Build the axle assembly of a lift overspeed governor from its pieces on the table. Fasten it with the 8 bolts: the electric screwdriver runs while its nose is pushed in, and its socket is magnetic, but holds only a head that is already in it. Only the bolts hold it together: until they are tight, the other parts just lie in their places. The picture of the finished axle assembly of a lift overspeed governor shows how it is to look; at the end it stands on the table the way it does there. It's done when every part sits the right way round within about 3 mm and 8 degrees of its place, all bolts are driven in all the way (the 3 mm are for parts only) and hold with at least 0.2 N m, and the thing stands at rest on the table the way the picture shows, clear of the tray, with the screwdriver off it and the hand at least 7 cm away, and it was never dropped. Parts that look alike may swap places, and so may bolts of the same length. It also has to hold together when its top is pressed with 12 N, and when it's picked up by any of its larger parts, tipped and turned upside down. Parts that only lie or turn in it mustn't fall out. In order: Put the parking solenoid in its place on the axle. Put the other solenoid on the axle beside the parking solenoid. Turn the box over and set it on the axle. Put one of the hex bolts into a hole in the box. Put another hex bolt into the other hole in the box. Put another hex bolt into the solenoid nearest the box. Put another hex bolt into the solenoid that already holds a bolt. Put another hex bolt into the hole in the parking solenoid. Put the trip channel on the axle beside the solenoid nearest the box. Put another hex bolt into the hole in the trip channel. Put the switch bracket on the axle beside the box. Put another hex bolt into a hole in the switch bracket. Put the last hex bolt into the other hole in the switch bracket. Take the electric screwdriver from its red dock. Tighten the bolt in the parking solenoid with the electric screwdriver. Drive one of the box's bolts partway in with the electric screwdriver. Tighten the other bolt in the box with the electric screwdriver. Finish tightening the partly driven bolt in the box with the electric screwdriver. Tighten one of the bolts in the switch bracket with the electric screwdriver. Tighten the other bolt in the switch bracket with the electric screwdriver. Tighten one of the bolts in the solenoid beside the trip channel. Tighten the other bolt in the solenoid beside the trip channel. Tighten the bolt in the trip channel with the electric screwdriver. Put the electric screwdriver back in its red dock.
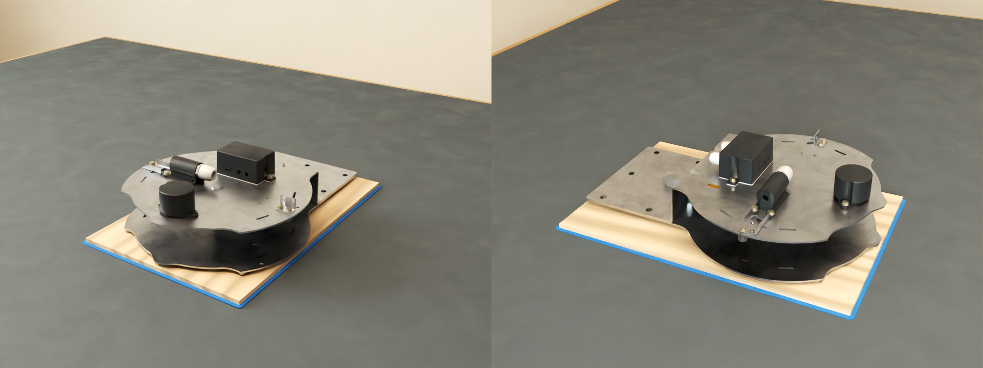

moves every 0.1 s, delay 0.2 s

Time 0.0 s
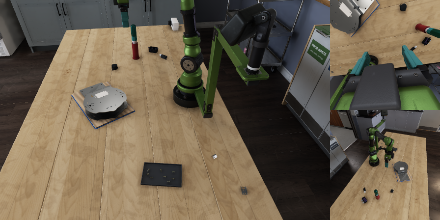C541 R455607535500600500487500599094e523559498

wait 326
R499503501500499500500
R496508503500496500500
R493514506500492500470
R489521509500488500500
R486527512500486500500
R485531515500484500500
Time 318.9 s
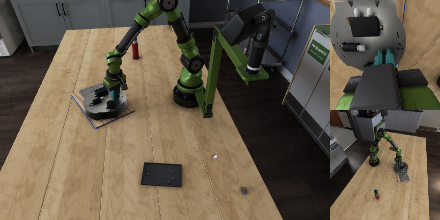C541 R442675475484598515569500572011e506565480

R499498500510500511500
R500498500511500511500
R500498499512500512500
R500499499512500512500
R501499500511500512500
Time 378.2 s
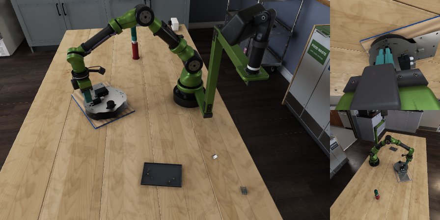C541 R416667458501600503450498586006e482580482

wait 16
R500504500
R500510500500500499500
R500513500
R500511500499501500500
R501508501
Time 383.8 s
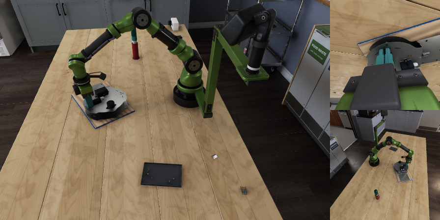C541 R416675459502600502450499587010e479582482

hold
hold
hold
hold
hold
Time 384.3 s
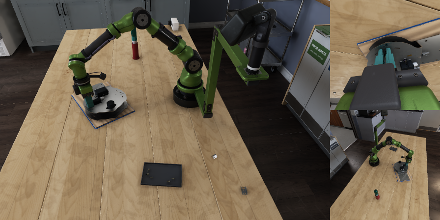C541 R416675459502600502450499587010e479582482

hold
Re502500494
hold
hold
R500500500
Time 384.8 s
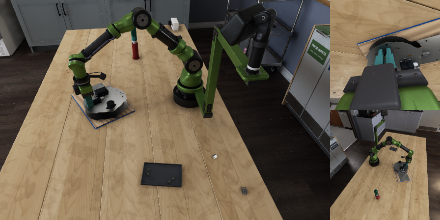C541 R416675459502600502450499587010e480582480

hold
hold
hold
hold
hold
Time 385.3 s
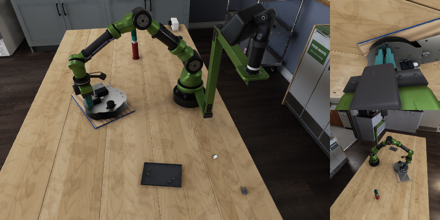C541 R416675459502600502450499587010e480582480

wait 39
R499495499
R497488499
R498482497
R501480496
R508482491499498501500
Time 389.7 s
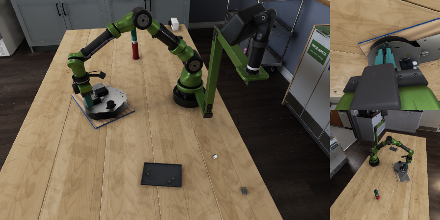C541 R415671458502600502450499587010e481581480

R515485486499497503500
R523485480498497504500
R530483476497496504500
R535484476497495504500
R538487476496494504500
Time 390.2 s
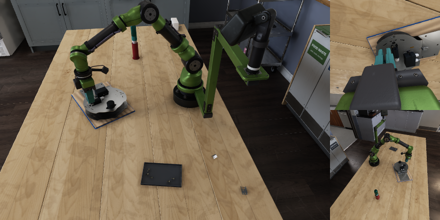C541 R423662451497600500447499585010e492572480

R539489478496494505500
R541489477496495505500
R542492476496495504500
R542496475496494504500
R542498474496494504500
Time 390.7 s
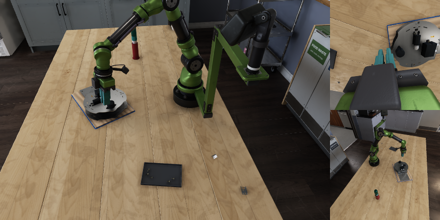C541 R445655438488599492438499579010e511562482

R541499473496494505500
R540501471495494505500
R538502468495495504500
R535504465495495504500
R532509463495494504500
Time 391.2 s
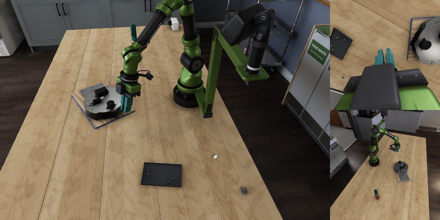C541 R468654423480596482430499571010e524559483

R528514461495494504500
R523518459495495503500
R516521458495495503500
R510525459496495503500
R506528462496496503500
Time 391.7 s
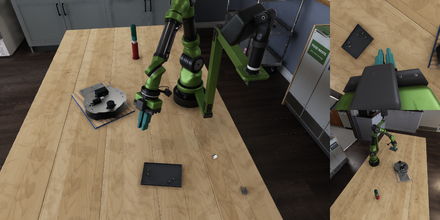C541 R483662401476593471423500563010e519562474

R504530465496497503500
R501527470497497502500
R499523476498498501500
R499517482498499501500
R499512487498499501500
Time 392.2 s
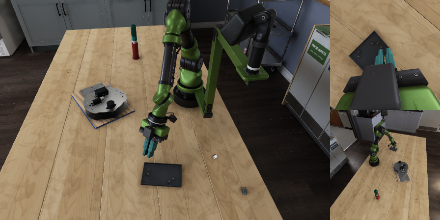C541 R487677382474590464418500558010e515571455

R499507493499499501500
hold
R499500500
hold
hold
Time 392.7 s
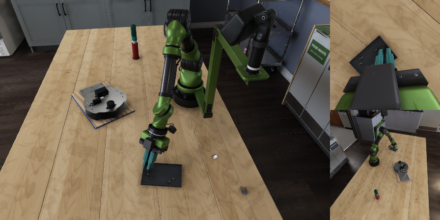C541 R486681378474589462417500556010e515573450

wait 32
R499501500498500501500e503500498
R499503499496500503503
R499504500495500504500e514500494
R500503500495500503500
R500503500496501502500
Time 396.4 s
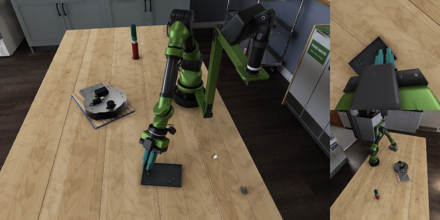C541 R486682377471585457417500556013e519573449

R500502500497501503500
R501503500496500503500e495501500
R501503499495500503500
R500502499495500502500
R500500498
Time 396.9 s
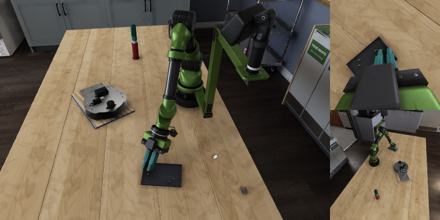C541 R486684378466580451418500557013e518574448

hold
hold
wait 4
R499501500
R499504500
R500505501
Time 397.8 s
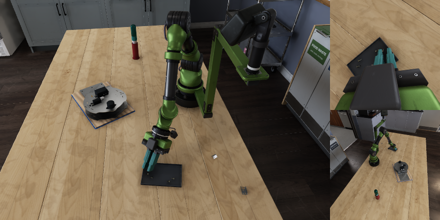C541 R486684377466579449417501556013e515574449

R500505501
R500504500
R500503500
R500503500
R500503500
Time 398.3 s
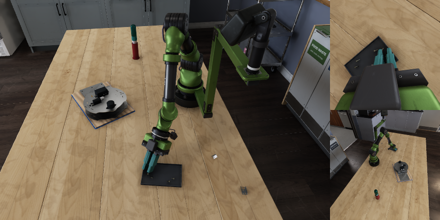C541 R486687377466579449417501556013e513576448

R500500500
hold
hold
hold
hold
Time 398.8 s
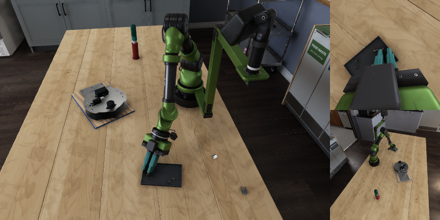C541 R486687377466579449417501556013e513576448

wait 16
R500500500500500500487
hold
hold
hold
hold
hold
hold
hold
hold
Re486502505
hold
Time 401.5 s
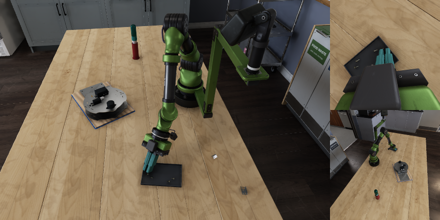C541 R486687377466579449417501556006e513576448

hold
R500497500
R500491500
R499486501500501500500
R497484504500503500500
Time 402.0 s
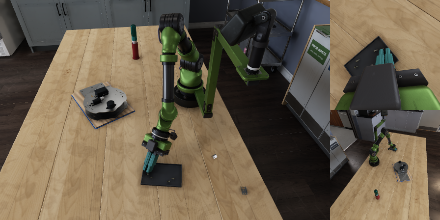C541 R486685377466579449417501556006e511575450

R494487510500505500500
R491491516500508500500
R488493522500512500500
R485493528500515500500
R484491531500517500500
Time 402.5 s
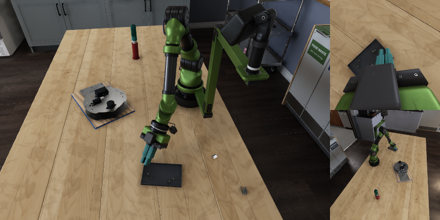C541 R483679383461579453424501565006e515570455

R485491532501518500500
R485492534501518500500
R485492535500518500500
R484492535500518500500
R484494535501518500500
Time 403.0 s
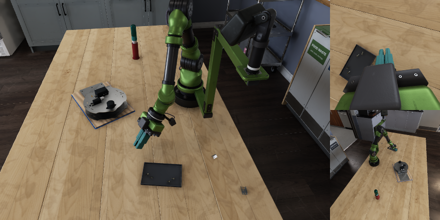C541 R474674402447579470452501588006e518565463

R484495535501518501500
R484494535500518501500
R484493535500518500500
R484494534500518500500
R484496534500518500500
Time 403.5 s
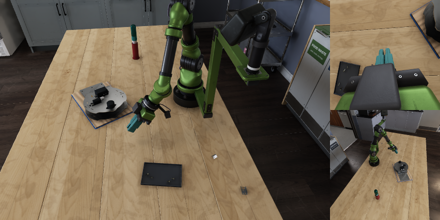C541 R465670420440579488481500598006e520563470

R485496535501518500500
R485496535501518500500
R485497536500518500500
R486497537500518500500
R486498536500517500500
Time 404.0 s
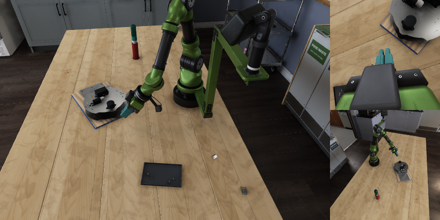C541 R457668439439579509515500599006e519562474

R486498535500517500500
R486498535501518500500
R486498535501518500500
R486499534500517500500
R488500530500515500500
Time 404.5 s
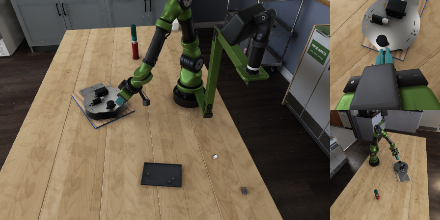C541 R448667461447579531551500586006e517562476

R490500525500513500500
R492502519500510500500
R495504512500507501500
R498505507501504501500
R499503503
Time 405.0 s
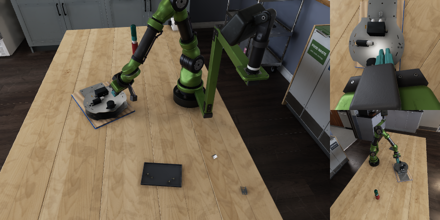C541 R443667473455579541568500574006e512563475

hold
hold
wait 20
R501503500
R501508500
R501511500
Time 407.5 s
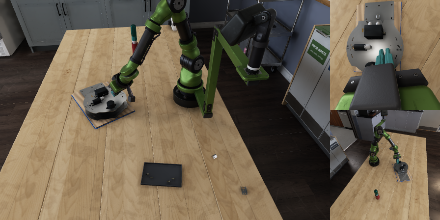C541 R443669474455579543569500572006e511564475

R500510501
R500507500
R500504500
R500503500499500500515
R500501500499500500505
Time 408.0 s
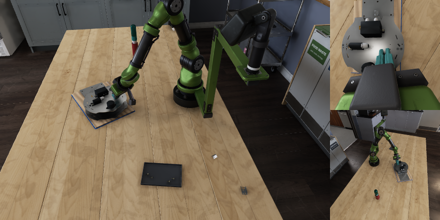C541 R443673474455578543569500572006e508565472

hold
R500500500
hold
hold
hold
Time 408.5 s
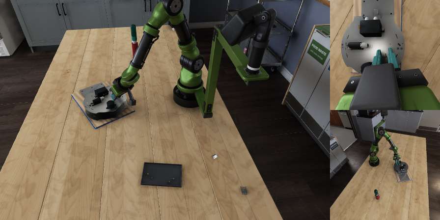C541 R443674474456579542569500572011e508565472

hold
hold
hold
R500500500501500501500
R500499500503501502500
R501499500505501504500
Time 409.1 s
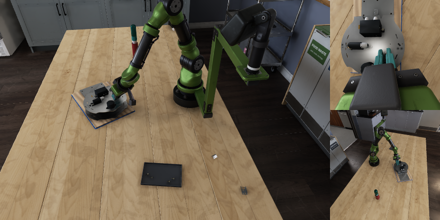C541 R443674474455579542569501572011e508566472

R501499499507501507500
R501499500510501509500
R500499500512501511500
R501499499512500512500
R501499499512500512500
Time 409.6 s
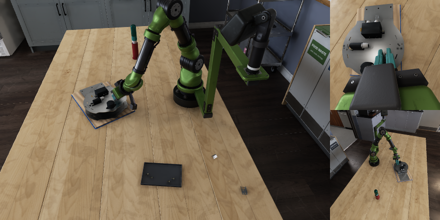C541 R443673474446564555571499571011e507569464

R501499499512500512500
R501499499512500512500
R501499499511500510500
R500499499509500508500
R500500499506500507500
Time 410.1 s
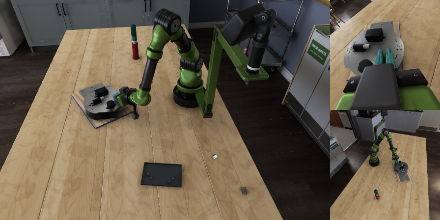C541 R444672473435539565571499571011e506579448

R501500500504500505500
R501500500503500503500
hold
hold
hold
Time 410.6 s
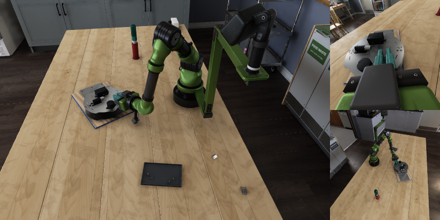C541 R444672473432526568571500571011e506583443

hold
hold
hold
hold
hold
hold
R500500500500500500489
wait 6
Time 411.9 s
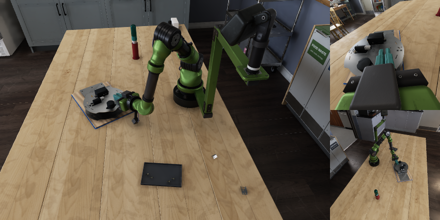C541 R444672473432526568571500571006e506583443

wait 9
R500499500
R500493501
R499486502500499499500e502486514
R497481500498498497500
R494479498496497496500
R491480496494495494500
R489482497492493491500
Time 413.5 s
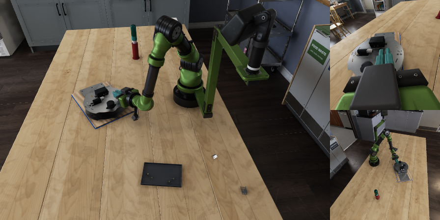C541 R443666473431530566569499572006e508575451

R487485497491491489500
R486487495491490489500
R486490494491490488500
R486493495491491487500
R486496495492491487500
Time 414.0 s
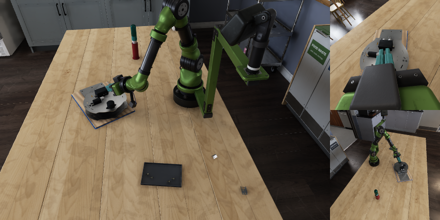C541 R436657471430552549557499582006e515564470

R487499495492490487500
R487500496493490486500
R487500496494490486500
R488500495494490486500
R489501495494490486500
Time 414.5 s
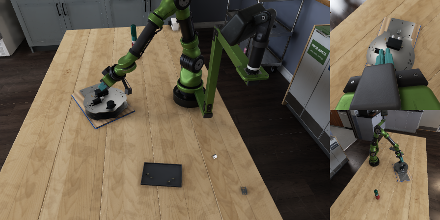C541 R429656468440575528541499591006e515562479

R490503496495490485500
R490505496496490485500
R490506495496490485500
R490507495496490485500
R490508496497489485500
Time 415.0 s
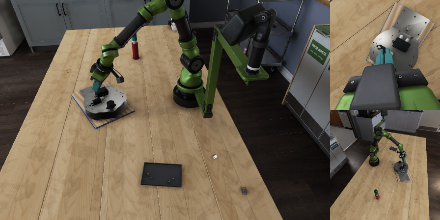C541 R423657466460591511524499597006e506564483

R489509497498489484500
R489511497498490485500
R491512497498491486500
R492512499500492488500
R492511499500493490500
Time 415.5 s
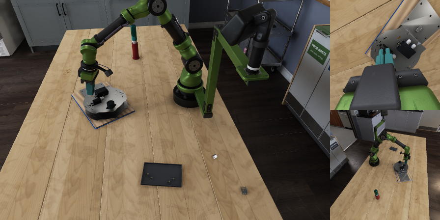C541 R416663464490599500503500600006e490573485

R494511500500495492500
R496510501500497495500
R498506500
R499502500501499499500
hold
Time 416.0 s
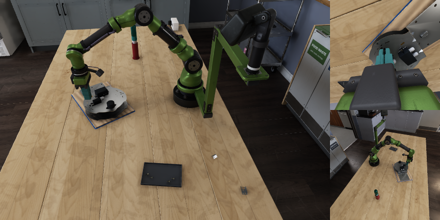C541 R414668464503600500495500600006e481580484

R500500500500500500500
hold
hold
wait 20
R500503500
R499509499
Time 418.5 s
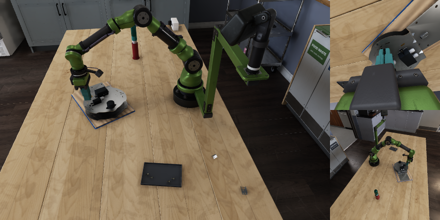C541 R413668463503600501494500600006e481581484

R499512499
R500510500
R501507500
R500505500
R500504500
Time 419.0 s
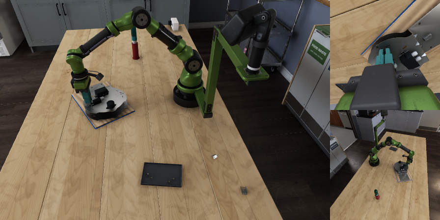C541 R413673463503600501494500600006e479582484

R500503500
R501503500
hold
hold
hold
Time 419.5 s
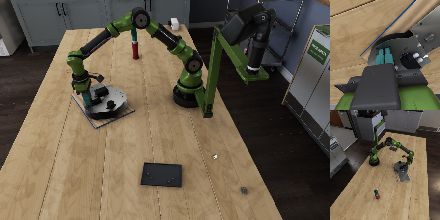C541 R413675463503600501494500600006e479583484

hold
hold
hold
hold
hold
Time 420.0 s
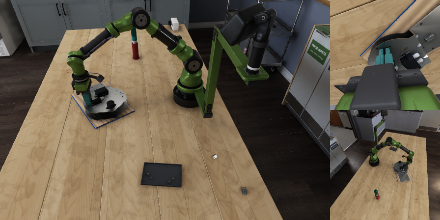C541 R413675463503600501494500600006e479583484

hold
hold
R500501500
R500503500
R500503500
R500502501
hold
R500502500
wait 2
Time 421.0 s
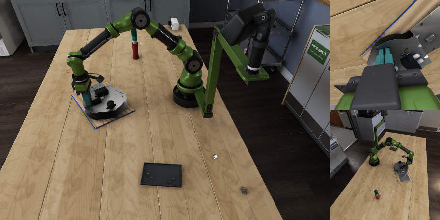C541 R413675463503600501494500600006e478583484

R501502500
hold
hold
R501502501
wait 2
R500502500
R500501500500500499514
R500501500500500500504
hold
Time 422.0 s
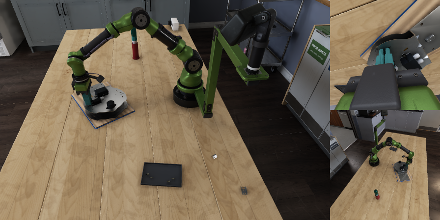C541 R413675463503600500495500600006e478583484

R500500500
hold
hold
hold
hold
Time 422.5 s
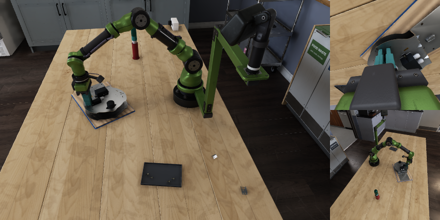C541 R413675463503600500495500600010e478583484

hold
hold
hold
hold
Re502499491
hold
